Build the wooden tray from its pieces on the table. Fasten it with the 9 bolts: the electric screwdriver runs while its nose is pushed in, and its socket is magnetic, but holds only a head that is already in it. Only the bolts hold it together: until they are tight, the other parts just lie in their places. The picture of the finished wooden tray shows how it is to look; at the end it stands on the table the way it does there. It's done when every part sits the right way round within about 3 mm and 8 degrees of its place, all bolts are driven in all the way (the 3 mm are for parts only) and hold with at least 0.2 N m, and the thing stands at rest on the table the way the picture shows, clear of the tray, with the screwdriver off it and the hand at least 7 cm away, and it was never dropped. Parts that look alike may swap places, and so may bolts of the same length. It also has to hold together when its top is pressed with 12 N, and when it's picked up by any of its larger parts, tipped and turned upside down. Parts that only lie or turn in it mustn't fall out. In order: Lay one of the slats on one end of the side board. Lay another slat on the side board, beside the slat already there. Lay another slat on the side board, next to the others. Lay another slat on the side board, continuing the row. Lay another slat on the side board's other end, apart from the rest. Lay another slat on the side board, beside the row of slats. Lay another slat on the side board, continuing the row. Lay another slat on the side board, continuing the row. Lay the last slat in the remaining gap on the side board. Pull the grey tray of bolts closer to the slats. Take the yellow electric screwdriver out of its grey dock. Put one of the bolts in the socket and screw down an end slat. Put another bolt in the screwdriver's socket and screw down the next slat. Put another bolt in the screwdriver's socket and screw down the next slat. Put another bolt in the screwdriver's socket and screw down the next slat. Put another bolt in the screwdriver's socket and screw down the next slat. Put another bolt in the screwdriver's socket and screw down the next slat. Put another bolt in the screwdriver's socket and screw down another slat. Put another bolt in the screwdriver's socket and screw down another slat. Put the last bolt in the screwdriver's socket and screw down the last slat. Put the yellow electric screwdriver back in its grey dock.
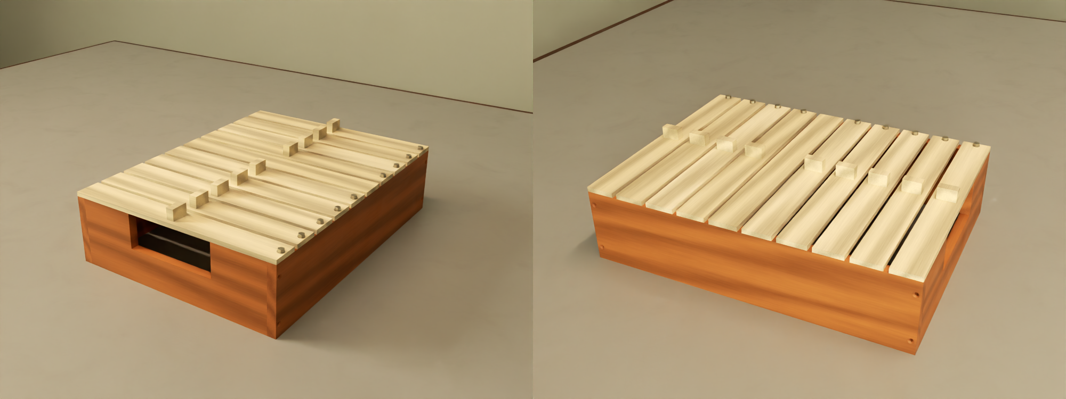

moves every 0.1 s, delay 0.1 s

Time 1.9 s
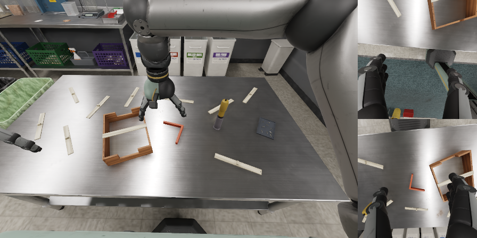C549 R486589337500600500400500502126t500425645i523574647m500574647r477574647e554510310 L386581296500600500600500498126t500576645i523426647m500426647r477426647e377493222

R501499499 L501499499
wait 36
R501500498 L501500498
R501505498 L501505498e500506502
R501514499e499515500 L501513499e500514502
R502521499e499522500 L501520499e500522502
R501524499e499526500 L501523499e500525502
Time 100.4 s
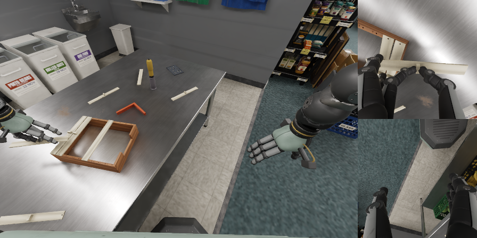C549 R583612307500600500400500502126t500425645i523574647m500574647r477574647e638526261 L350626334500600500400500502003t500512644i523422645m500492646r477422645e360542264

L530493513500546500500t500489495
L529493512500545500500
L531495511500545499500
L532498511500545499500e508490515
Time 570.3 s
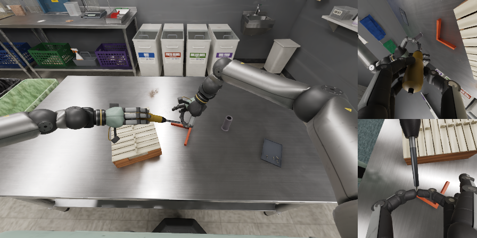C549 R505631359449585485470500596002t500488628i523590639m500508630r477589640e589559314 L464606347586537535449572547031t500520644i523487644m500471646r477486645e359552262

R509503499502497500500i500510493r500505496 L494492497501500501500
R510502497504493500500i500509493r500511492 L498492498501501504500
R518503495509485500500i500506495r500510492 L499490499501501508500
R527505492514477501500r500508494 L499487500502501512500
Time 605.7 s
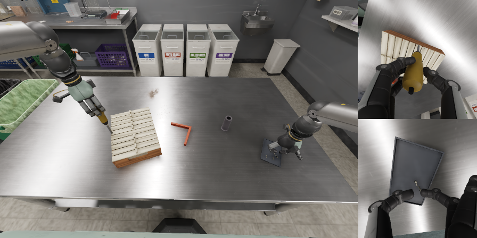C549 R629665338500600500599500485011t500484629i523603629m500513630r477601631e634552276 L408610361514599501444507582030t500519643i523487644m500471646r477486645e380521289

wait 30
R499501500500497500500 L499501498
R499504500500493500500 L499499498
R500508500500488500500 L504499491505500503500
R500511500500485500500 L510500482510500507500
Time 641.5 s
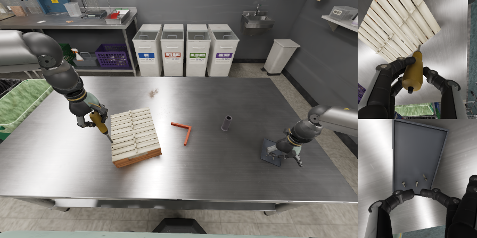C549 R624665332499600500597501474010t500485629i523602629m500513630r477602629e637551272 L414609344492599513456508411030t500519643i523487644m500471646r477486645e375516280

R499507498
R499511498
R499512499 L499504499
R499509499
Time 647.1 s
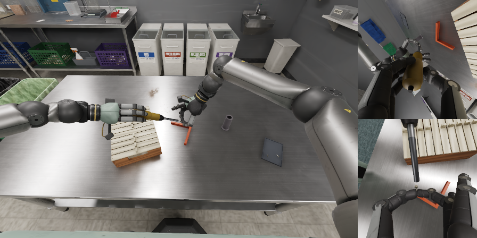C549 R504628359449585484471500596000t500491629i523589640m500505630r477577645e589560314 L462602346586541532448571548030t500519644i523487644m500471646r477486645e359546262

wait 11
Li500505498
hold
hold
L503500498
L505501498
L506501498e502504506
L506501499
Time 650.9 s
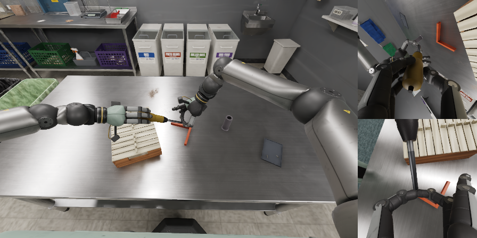C549 R504630359449585484471500596000t500492628i523591638m500505630r477587640e589561314 L466606347586541532448571548030t500519644i523487644m500471646r477486645e361548265

hold
Ri500500499
Ri500498501
Ri500497502
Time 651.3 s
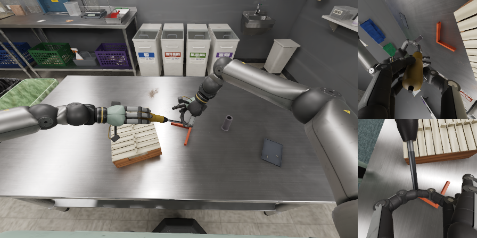C549 R504630359449585484471500596000t500492628i523592637m500505630r477589639e589561314 L466606347586541532448571548030t500519644i523487644m500471646r477486645e361548265

Ri500497502
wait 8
Lr500505498
hold
hold
hold
hold
hold
hold
hold
Rt500502500
hold
hold
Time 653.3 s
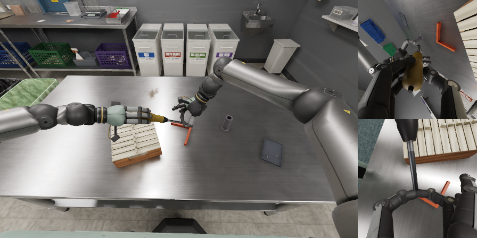C549 R504630359449585484471500596000t500492629i523590638m500504630r477589639e589561314 L466606347586541532448571548030t500519644i523487644m500471646r477486645e360548265

Rt500502499
Rt500503498i500499501m500495497
R499499499
Rt500499499i500504498m500500499r500504497 L501498499
R499498498t500494500i500510493m500507500r500510492 L500498499
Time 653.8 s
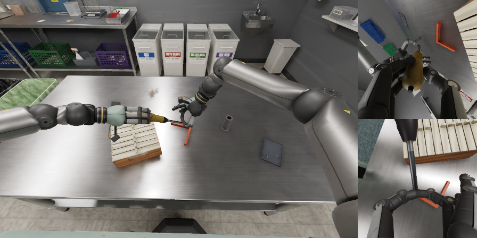C549 R504630359449585484471500596000t500493628i523590639m500504630r477590639e589561314 L466606347586541532448571548030t500519644i523487644m500471646r477486645e360548265

Rt500492501i500510492m500510501r500512490 L500497499
R501498498i500506495r500509493e499494501 L500497499t500473487
R502499499t500494501i500504496 L498496498
R505501500 L495495497
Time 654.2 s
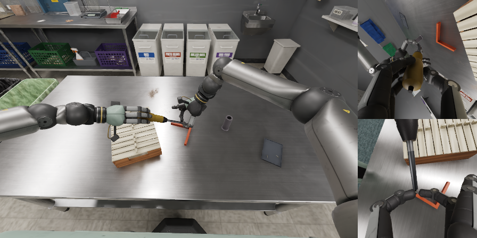C549 R504630359449585484471500596009t500486629i523598633m500512630r477601630e589559314 L466606346586541532448571548030t500519644i523487644m500471646r477486645e360548265

R507504500t500499500r500501500 L493493496
R509504500i500502498e502497500 L492492497499500499500
R510503498501498500500t500501500i500505496 L491494498496499500500
R514501496503496499500 L488497499492498501500
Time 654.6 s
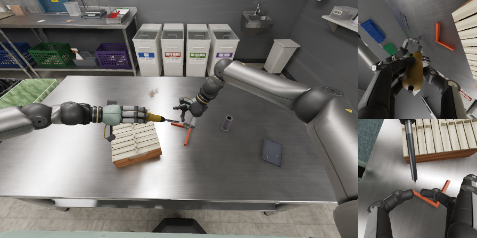C549 R506632359449585484470500596012t500484629i523597634m500513631r477602629e591559313 L462604346586541532448572546030t500519644i523487644m500471646r477486645e359548261

R524504494505493498500r500501499 L480498500485496502500
R534506493507490497500r500502498 L470498501479493503500
R542508491508488497500 L464497502475490505500
R547509490509486497500 L460497502472488506500
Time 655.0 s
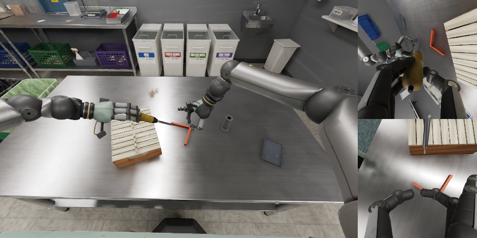C549 R518634357454588486459493591011t500485629i523601630m500513631r477601631e599557310 L452604346582551527443579523030t500519644i523487644m500471646r477486645e358547258

R549510490509485496500 L459497502471487506500
R548509490508485496500 L459498501472487507500
R547510490508485496500 L459498501473486508500e507484516
R547511489508485496500 L460499501474485509500
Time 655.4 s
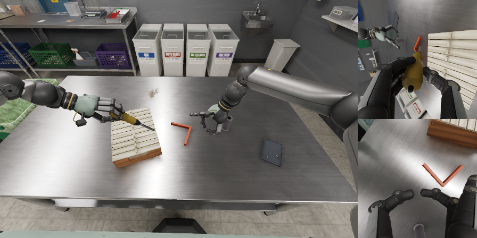C549 R538638354461591488440485578011t500485629i523602630m500513631r477601631e611556303 L433604347572568516435573479030t500519644i523487644m500471646r477486645e359543261

R548510488508485496500 L460498501475483510500
R547509488507484496500e519493485 L460499501475482510500
R548509488506484495500 L460498501476481511500e515480525
R548509489506484495500 L460499500477481512500
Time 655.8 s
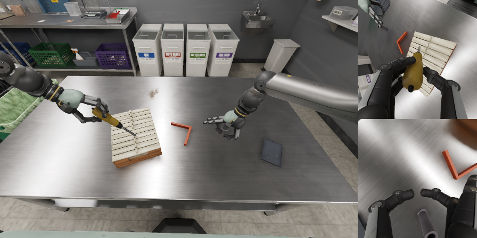C549 R559643349470595491422481560011t500485629i523602630m500513631r477601631e620553295 L415604348559581505438549439030t500519644i523487644m500471646r477486645e363536269

R548509489506484495500 L460498501479481513500
R549510489506484495500 L463500500481482513500
R548510490506484495500 L471502500486485511500e518484524
R547510490505484495500 L480504500490489509500
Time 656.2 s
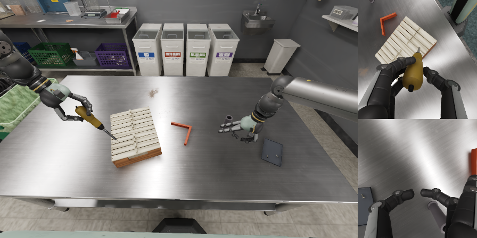C549 R580647345478597493409483538011t500485629i523602630m500513631r477601631e628552287 L398605348544590494452518414030t500519644i523487644m500471646r477486645e370529278

R547509489505484495500 L489504500494494506500
R547509489505485494500 L496505499
R548510489504484494500e509497487 L499502499500499501500
R547510490503483494500
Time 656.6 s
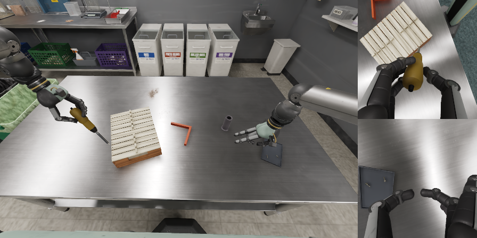C549 R600652341487599496402488514011t500485629i523602630m500513631r477601631e633551279 L394608348539592490459508409030t500519644i523487644m500471646r477486645e372528281

R546510490503484494500 L500498498
R545511490503485495500
R541511491503486495500
R534511492502488495500
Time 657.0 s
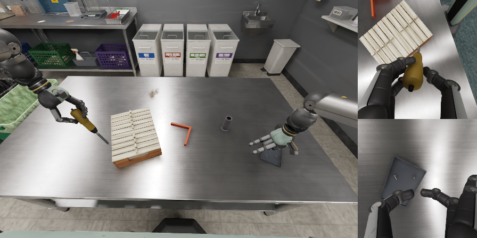C549 R620658337496600498401496490011t500485629i523602630m500513631r477601631e637553273 L394609348538592491459508409030t500519644i523487644m500471646r477486645e372529281

R523513494501492497500
R514514496501495498500
R506512499
R501508499
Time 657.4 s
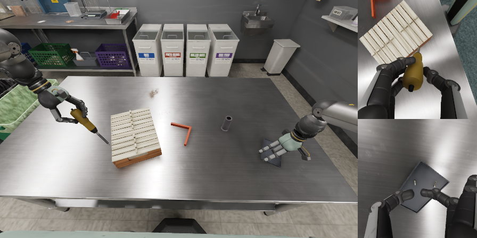C549 R630664335500600500402500479011t500485629i523602630m500513631r477601631e637555272 L394609348538592491459508409030t500519644i523487644m500471646r477486645e371529281

hold
hold
hold
hold
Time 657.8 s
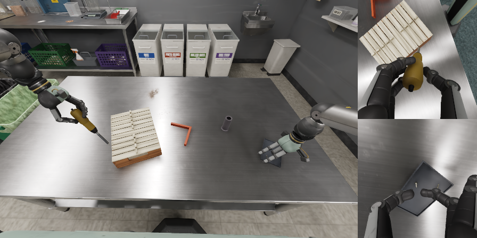C549 R630665336500600500402500479011t500485629i523602630m500513631r477601631e637555272 L394609348538592491459508409030t500519644i523487644m500471646r477486645e371529281

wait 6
R500500499
hold
hold
Lr500504499
Li500506498
hold
hold
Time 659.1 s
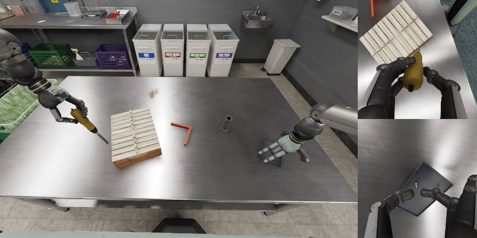C549 R629666336500600500402500479011t500485629i523602630m500513631r477601631e637555272 L394609348538592491459508409030t500519644i523488644m500471646r477486645e371529281

hold
hold
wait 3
L501497497
L504496495
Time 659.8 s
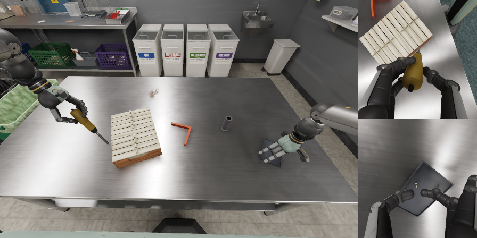C549 R629666336500600500402500479011t500485629i523602630m500513631r477601631e637555272 L394609348538592491459508409030t500519644i523488644m500471646r477486645e371529281

L505497494
L504499495
L503500496
L503501497
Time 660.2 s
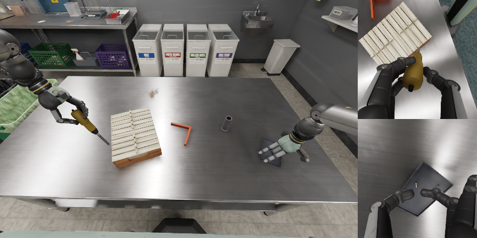C549 R629666336500600500402500479011t500485629i523602630m500513631r477601631e637555272 L396609347538592491459508409030t500519644i523488644m500471646r477486645e370529279

L502502498
L502502498
L502501498
hold
